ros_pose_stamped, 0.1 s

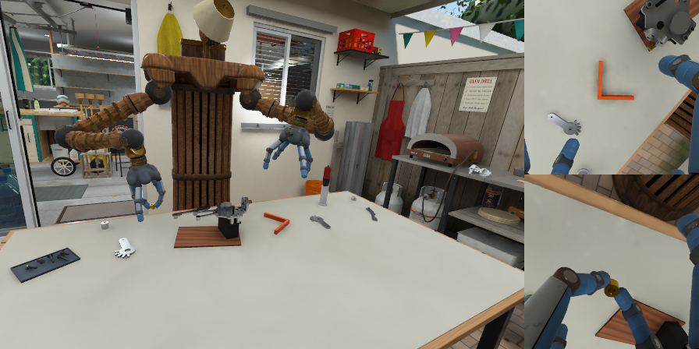R 446 -273 86, 0 21 -98, 30 93 20, 15, tips 0 -16 179, 116 0 177, 0 18 179, -116 0 177. L 610 256 275, 0 -19 -98, 0 -98 19, 158, tips 0 91 179, 146 0 157, 0 -86 179, -146 0 157. Base. Camera 1548 -196 540, -90 33 -27, 33 94 7
right_pose: {position: {x: 0.4461, y: -0.2733, z: 0.0856}, orientation: {x: -0.153, y: -0.983, z: -0.103, w: 0.016}}
right_gripper: {position: 0.0147}
right_thumb: {thumb_x: 0.0000, thumb_y: -0.0162, thumb_z: 0.1788}
right_index: {index_x: 0.1157, index_y: 0.0002, index_z: 0.1767}
right_middle: {middle_x: 0.0000, middle_y: 0.0181, middle_z: 0.1789}
right_ring: {ring_x: -0.1158, ring_y: 0.0003, ring_z: 0.1768}
left_pose: {position: {x: 0.6098, y: 0.2558, z: 0.2748}, orientation: {x: 0.995, y: -0.002, z: 0.002, w: 0.097}}
left_gripper: {position: 0.1578}
left_thumb: {thumb_x: 0.0000, thumb_y: 0.0914, thumb_z: 0.1792}
left_index: {index_x: 0.1459, index_y: 0.0000, index_z: 0.1573}
left_middle: {middle_x: 0.0000, middle_y: -0.0860, middle_z: 0.1791}
left_ring: {ring_x: -0.1458, ring_y: 0.0000, ring_z: 0.1573}
base: {forward: 0.0000, left: 0.0000, turn_left: 0.000}

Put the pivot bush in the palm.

right_pose: {position: {x: 0.4505, y: -0.2246, z: 0.1058}, orientation: {x: -0.225, y: -0.955, z: -0.185, w: 0.044}}
right_gripper: {position: 0.0005}
right_thumb: {thumb_x: 0.0000, thumb_y: -0.0082, thumb_z: 0.1746}
right_index: {index_x: 0.1154, index_y: 0.0002, index_z: 0.1768}
right_middle: {middle_x: 0.0000, middle_y: 0.0054, middle_z: 0.1721}
right_ring: {ring_x: -0.1165, ring_y: 0.0003, ring_z: 0.1767}
left_pose: {position: {x: 0.5894, y: 0.2490, z: 0.2696}, orientation: {x: 0.980, y: -0.001, z: -0.001, w: 0.197}}
left_gripper: {position: 0.1414}
left_thumb: {thumb_x: 0.0000, thumb_y: 0.0838, thumb_z: 0.1792}
left_index: {index_x: 0.1455, index_y: 0.0000, index_z: 0.1576}
left_middle: {middle_x: 0.0000, middle_y: -0.0750, middle_z: 0.1791}
left_ring: {ring_x: -0.1455, ring_y: 0.0000, ring_z: 0.1576}
base: {forward: 0.0000, left: -0.0001, turn_left: 0.000}
